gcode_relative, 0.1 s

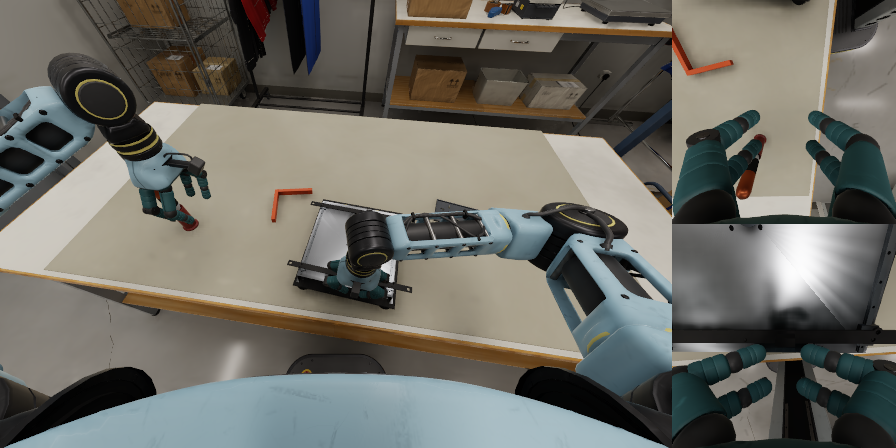R 304 -42 91, 1 3 -100, -23 -97 -3, 29, tips 19 -23 108, 19 22 108, -19 20 107, -19 -20 107. L 422 304 250, 0 1 -100, -98 18 0, 50, tips 19 33 131, 19 -33 131, -19 -33 131, -19 33 131. Base. Head 0 55. Camera 126 1 606, 57 0 -82, 0 -100 0

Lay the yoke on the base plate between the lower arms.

T1 G91 G1 X-9.7 Y1.7 Z8.3 A-0.5 B0.1 C0.0 S11.6
T1 M100 (thumb) 0.0 -3.0 2.0
T1 M100 (index) 0.0 5.3 2.9
T1 M100 (middle) 0.0 5.6 3.3
T1 M100 (ring) 0.0 -5.7 2.9
T2 G91 G1 X0.0 Y0.0 Z0.0 A0.0 B0.0 C0.0 S50.2
